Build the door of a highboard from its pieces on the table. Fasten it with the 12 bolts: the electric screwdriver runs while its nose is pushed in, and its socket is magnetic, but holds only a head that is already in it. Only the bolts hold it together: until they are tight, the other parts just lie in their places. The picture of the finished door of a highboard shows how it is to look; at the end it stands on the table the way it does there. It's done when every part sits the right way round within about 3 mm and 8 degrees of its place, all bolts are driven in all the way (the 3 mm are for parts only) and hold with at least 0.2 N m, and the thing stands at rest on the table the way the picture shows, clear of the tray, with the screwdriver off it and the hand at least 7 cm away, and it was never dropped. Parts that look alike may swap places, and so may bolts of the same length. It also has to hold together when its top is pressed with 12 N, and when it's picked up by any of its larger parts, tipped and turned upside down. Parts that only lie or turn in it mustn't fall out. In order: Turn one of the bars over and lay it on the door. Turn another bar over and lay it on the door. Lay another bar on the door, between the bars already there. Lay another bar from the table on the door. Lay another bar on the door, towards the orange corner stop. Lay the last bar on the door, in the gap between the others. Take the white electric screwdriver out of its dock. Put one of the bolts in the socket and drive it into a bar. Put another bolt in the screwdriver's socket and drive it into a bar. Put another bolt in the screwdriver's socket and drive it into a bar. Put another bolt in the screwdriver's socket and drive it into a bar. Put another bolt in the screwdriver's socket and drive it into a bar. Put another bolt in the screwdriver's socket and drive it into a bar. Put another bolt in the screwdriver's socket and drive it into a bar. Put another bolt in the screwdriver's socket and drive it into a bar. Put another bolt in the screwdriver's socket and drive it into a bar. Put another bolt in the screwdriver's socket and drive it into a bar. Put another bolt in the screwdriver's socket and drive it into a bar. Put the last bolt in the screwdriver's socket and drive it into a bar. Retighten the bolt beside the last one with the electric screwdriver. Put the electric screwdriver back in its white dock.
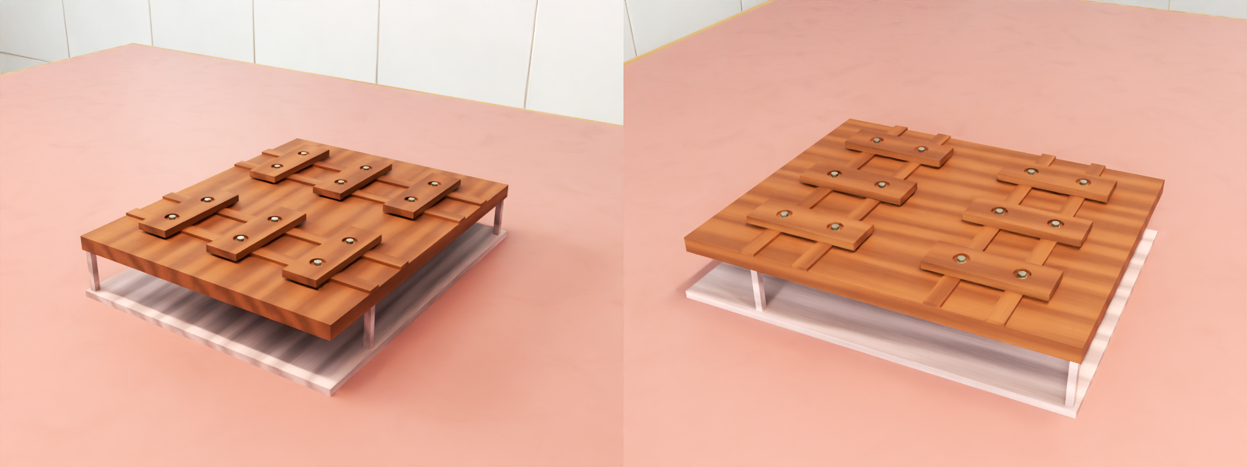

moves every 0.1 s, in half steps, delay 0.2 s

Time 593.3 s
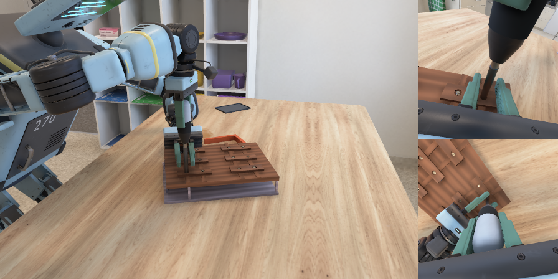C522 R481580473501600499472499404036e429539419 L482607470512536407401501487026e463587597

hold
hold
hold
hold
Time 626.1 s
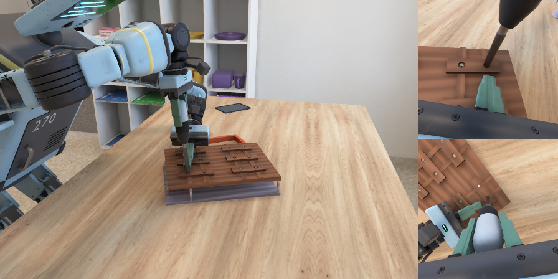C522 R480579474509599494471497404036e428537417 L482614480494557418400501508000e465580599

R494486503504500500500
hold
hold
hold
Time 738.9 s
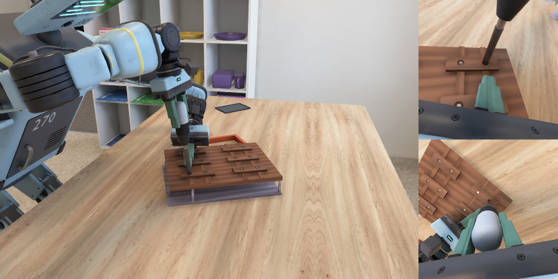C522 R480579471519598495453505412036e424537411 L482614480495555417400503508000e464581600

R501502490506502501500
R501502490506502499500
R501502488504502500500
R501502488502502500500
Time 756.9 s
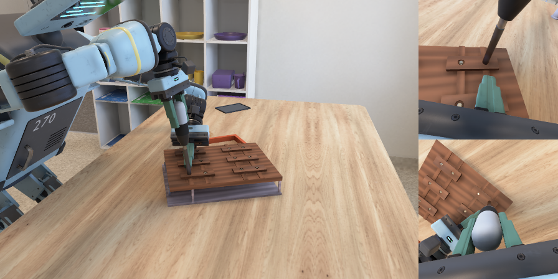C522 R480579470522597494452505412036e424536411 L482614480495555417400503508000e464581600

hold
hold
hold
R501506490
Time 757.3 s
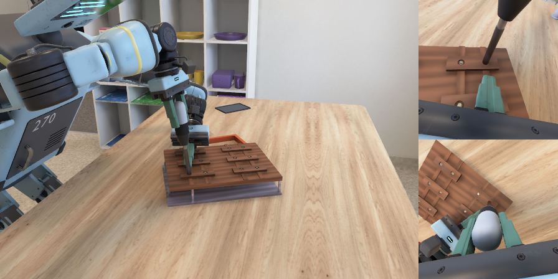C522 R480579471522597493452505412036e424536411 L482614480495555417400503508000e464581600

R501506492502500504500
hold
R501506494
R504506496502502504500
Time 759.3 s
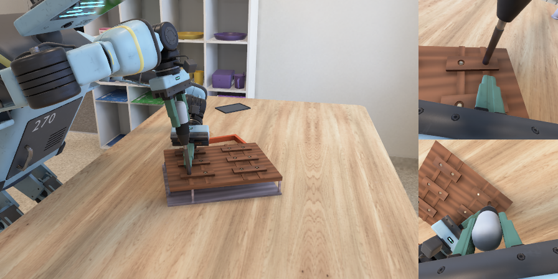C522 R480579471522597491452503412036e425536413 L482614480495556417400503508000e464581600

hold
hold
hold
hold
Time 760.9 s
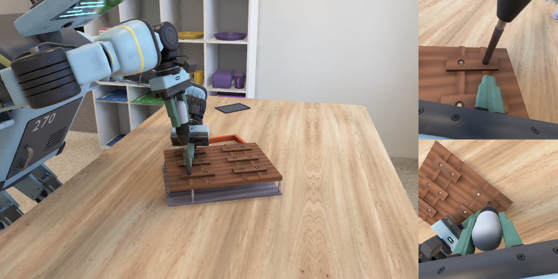C522 R480578471522597491452503412036e425536413 L482614480495556417400503508000e464581600

hold
hold
hold
hold
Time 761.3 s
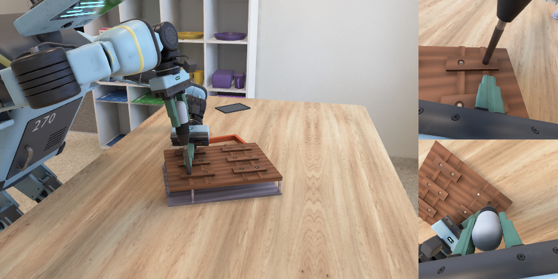C522 R480578471522597491452503412036e425536413 L482614480495556417400503508000e464581600

hold
hold
hold
hold
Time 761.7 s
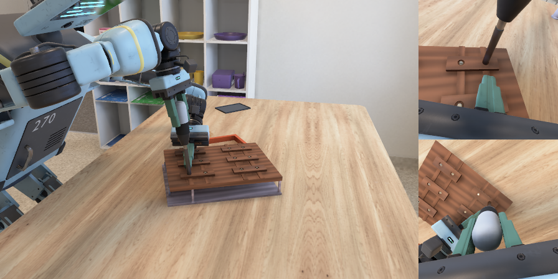C522 R480578471522597491452503412036e425535413 L482614480495556417400503508000e464581600

hold
hold
hold
hold
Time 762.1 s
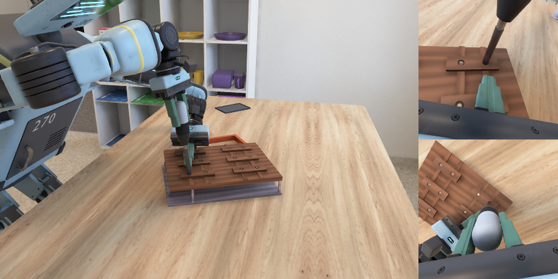C522 R480578471522597491452503412036e425535413 L482614480495556417400503508000e464581600

hold
hold
hold
hold
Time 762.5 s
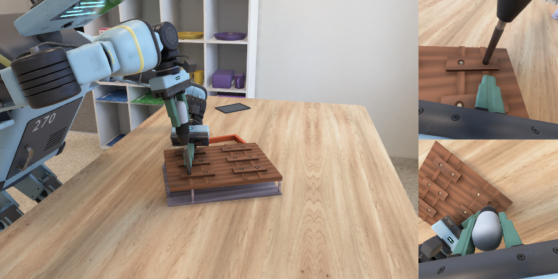C522 R480578471522597491452503412036e425535413 L482614480495556417400503508000e464581600

hold
hold
hold
hold
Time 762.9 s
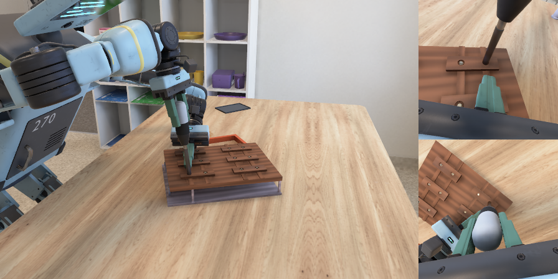C522 R480578471522597491452503412036e425536413 L482614480495556417400503508000e464581600

hold
hold
hold
hold
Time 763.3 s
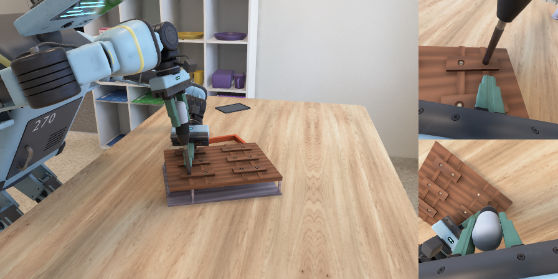C522 R480578471522597491452503412036e425536413 L482614480495556417400503508000e464581600

hold
hold
hold
hold
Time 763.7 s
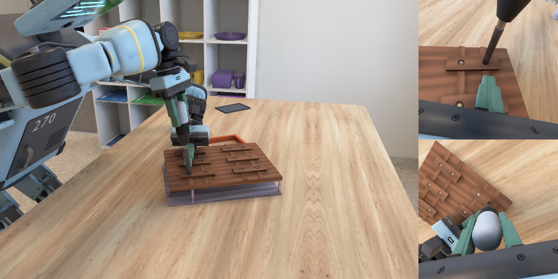C522 R480578471522597491452503412036e425535413 L482614480495556417400503508000e464581600

hold
R502508498502500504500
R502508500
R502508500502500502500
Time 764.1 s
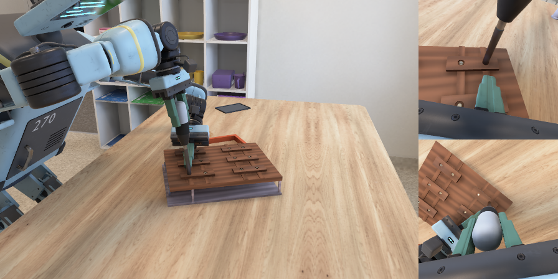C522 R480578471522597491452503412036e425535413 L482614480495556417400503508000e464581600

R502510500
hold
R502510500502498502500
hold
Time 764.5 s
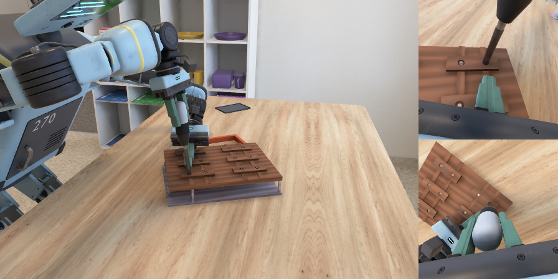C522 R480579471522597490451502413036e425535414 L482614480495556417400503508000e464581600

hold
hold
hold
R502508498504504504524
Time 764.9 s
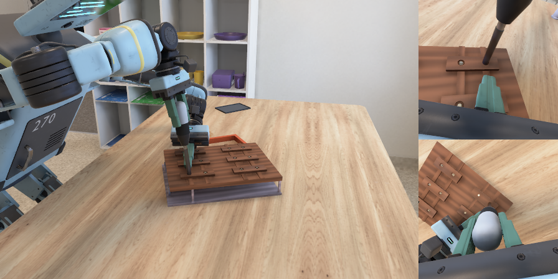C522 R480579471523597490453502412036e425535414 L482614480495556417400503508000e464581600

R502510498
hold
hold
hold
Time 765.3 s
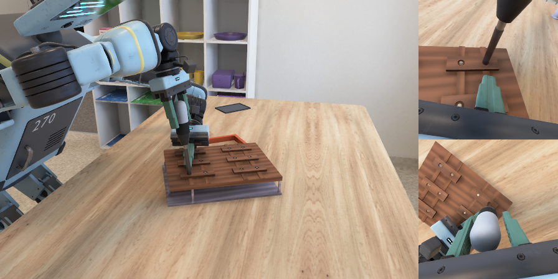C522 R480580471522597490452502412060e425536413 L482614480495556417400503508000e464581600

R504504500
hold
hold
hold
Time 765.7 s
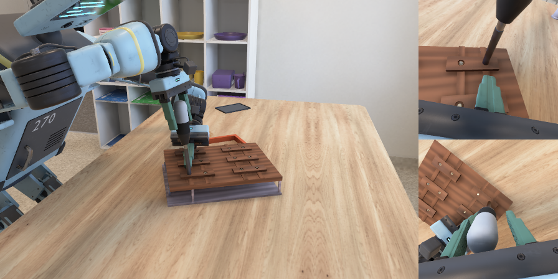C522 R480580471522597491452503412060e425536413 L482614480495556417400503508000e464581600

hold
hold
hold
hold
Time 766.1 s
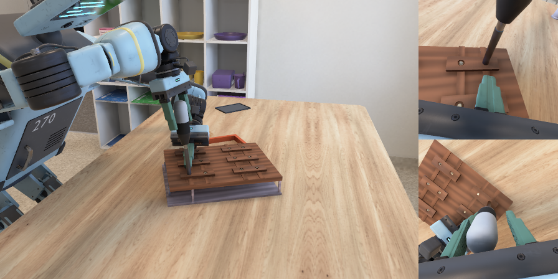C522 R480580471522597491452503412060e425536413 L482614480495556417400503508000e464581600

hold
hold
hold
hold
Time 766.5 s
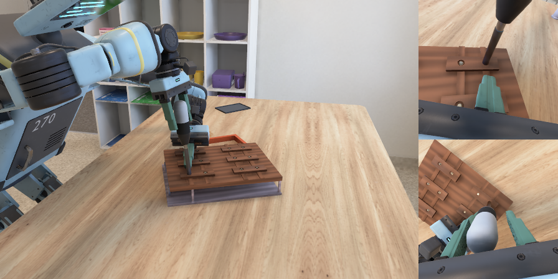C522 R480580471522597491452503412060e425536413 L482614480495556417400503508000e464581600

hold
hold
hold
hold
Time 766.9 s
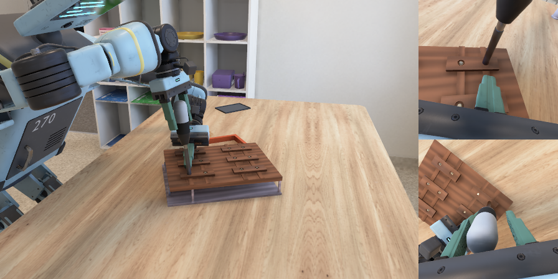C522 R480580471522597491452503412060e425536413 L482614480495556417400503508000e464581600

hold
hold
hold
hold
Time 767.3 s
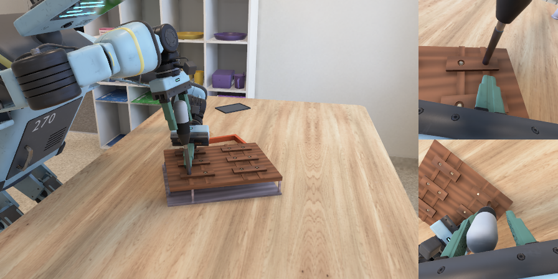C522 R480580471522597491452503412060e425536413 L482614480495556417400503508000e464581600

hold
hold
hold
hold
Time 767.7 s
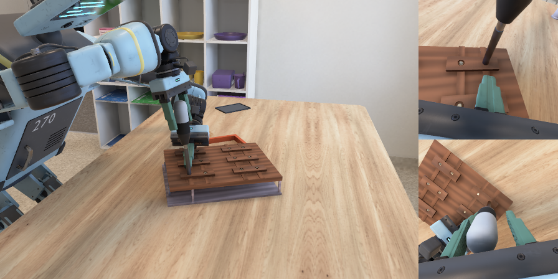C522 R480580471522597491452503412060e425536413 L482614480495556417400503508000e464581600

hold
hold
hold
hold
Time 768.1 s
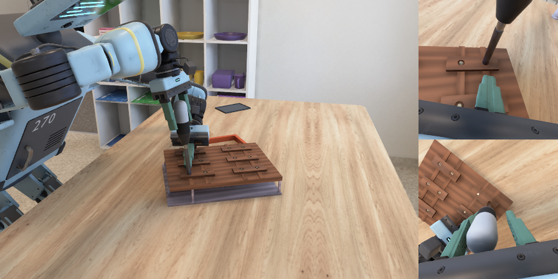C522 R480580471522597491452503412060e425536413 L482614480495556417400503508000e464581600

hold
hold
hold
hold
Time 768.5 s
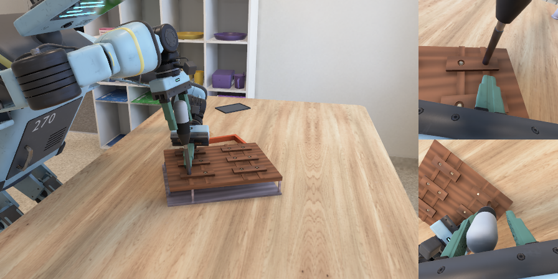C522 R480580471522597491452503412060e425536413 L482614480495556417400503508000e464581600

hold
hold
hold
hold
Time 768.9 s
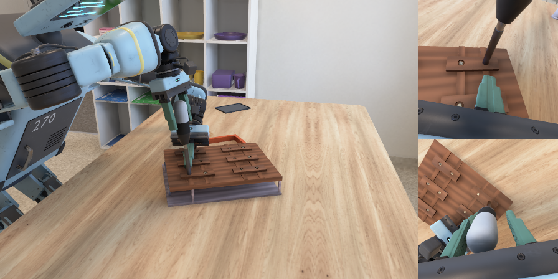C522 R480580471522597491452503412060e425536413 L482614480495556417400503508000e464581600

hold
hold
hold
hold
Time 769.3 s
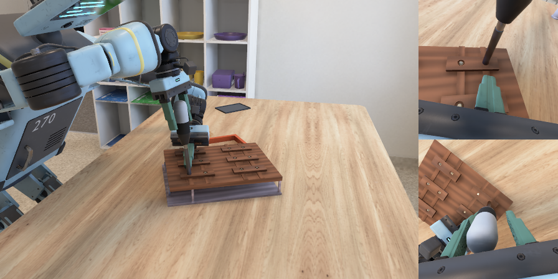C522 R480580471522597491452503412060e425536413 L482614480495556417400503508000e464581600

hold
hold
hold
hold
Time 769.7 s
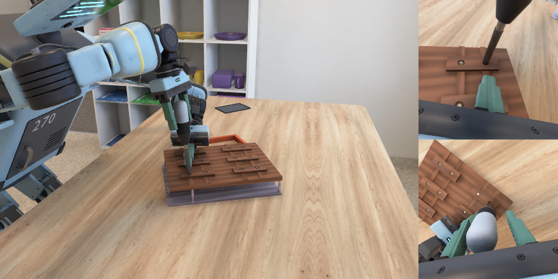C522 R480580471522597491452503412060e425536413 L482614480495556417400503508000e464581600

hold
hold
hold
hold
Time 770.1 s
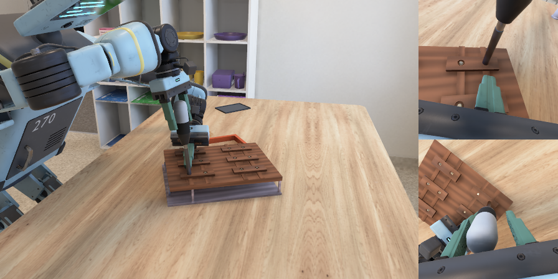C522 R480580471522597491452503412060e425536413 L482614480495556417400503508000e464581600

hold
R506504499503500508500
R510506501505502514500
R512506501508506517500
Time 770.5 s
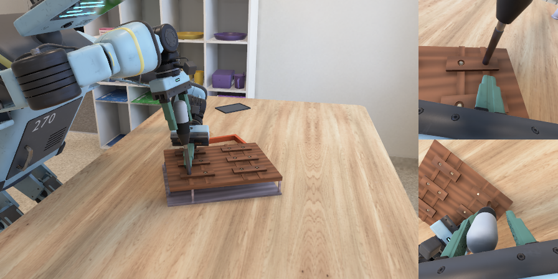C522 R480580471521597491452502412060e425536414 L482614480495556417400503508000e464581600

R510506501508510517500
R506506499505524510500
R506504499504542502500
R504504498506554497500
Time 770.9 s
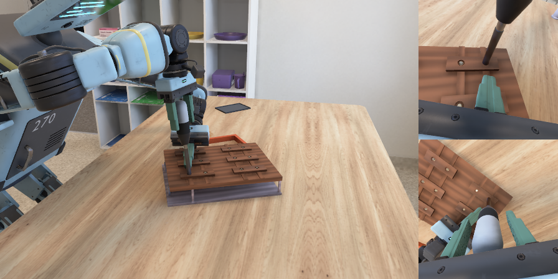C522 R481580472509599495446501416060e427538416 L482614480495556417400503508000e464581600

R504504498506562497500e496490498
R504502498506566497500
R504502500506568497500
R504502500506568497500
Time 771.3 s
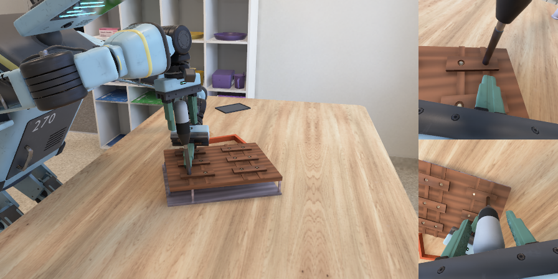C522 R481581472509600495416505446060e427536416 L482614480495556417400503508000e464581600

R504502500506566497500
R504502498506566497500
R506504497506566497500
R506504497506562497500
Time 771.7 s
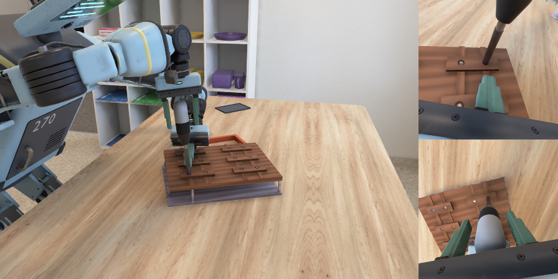C522 R481580472509600495400508495060e427535416 L482614480495556417400503508000e464581600

R504504500506554497500
R504504500504540498500
R506502497502524498500
R506502497500512500500
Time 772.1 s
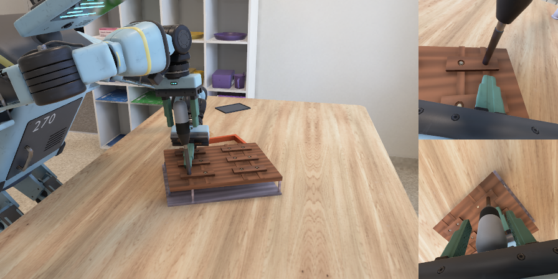C522 R481580472509600495408510539060e426535416 L482614480495556417400503508000e464581600

hold
R504504500
hold
hold
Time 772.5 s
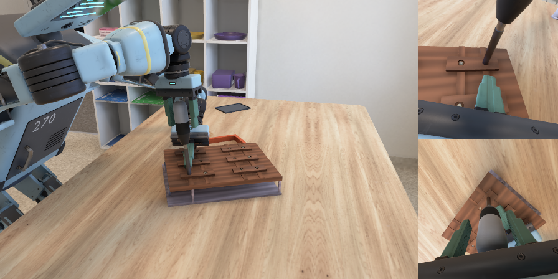C522 R481580472509599495412510546060e426535417 L482614480495556417400503508000e464581600

L499552506
L499544506
L499534506
R504502500 L496522504
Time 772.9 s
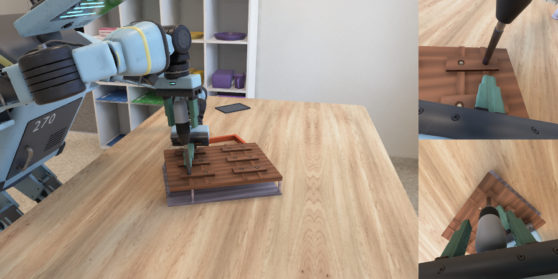C522 R481580472509599495412510546060e426535417 L482614480495556417400503508000e464581600

L498510502
L498496502
L500482500
L506470497e506474495
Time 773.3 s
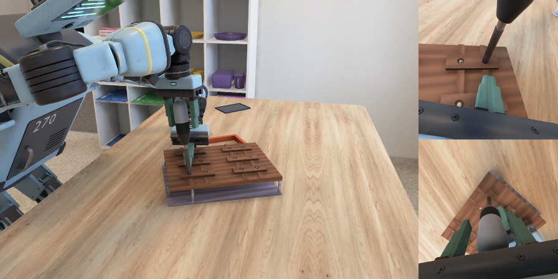C522 R481581472509599495412510546060e426535417 L482614480494559420400501508000e465579599

L514470495
L532482483
L549496473
L561500468
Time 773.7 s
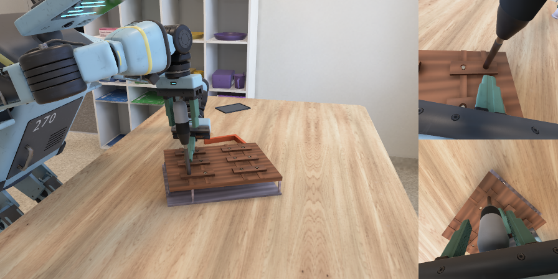C522 R481580472509599495412510546060e426534417 L484609480494560420400501508000e466575596

L563502465
L563502465
L561502466
L553504470
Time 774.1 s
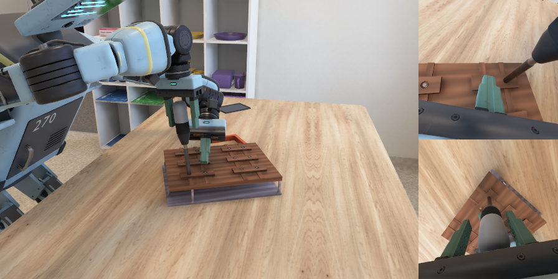C522 R481581472509599495412510546060e426534417 L498608472493560420400501509000e468577584

L542506478
L525512487
L510520495
L502522500
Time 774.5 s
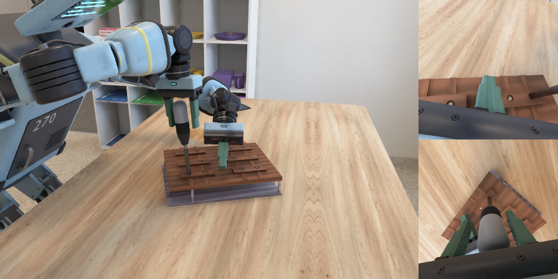C522 R481581471509599495412510546060e426534417 L508609466493560420400501509000e468578574

L500520502
L500514502
L502510500
L502510500
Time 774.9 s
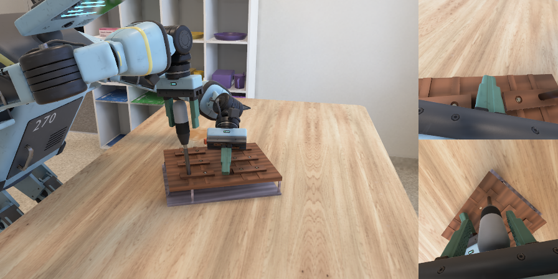C522 R481581472509599495412510546060e426534417 L509614466494560420400501508000e468580574

L500510500
L500512500
L500516500
L500524502
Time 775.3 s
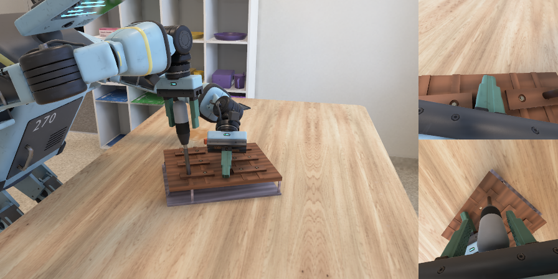C522 R481581472509599495412510546060e426534417 L509615466494560420400501508000e468581573

L498530502
L498538502
L498544502
L500550502
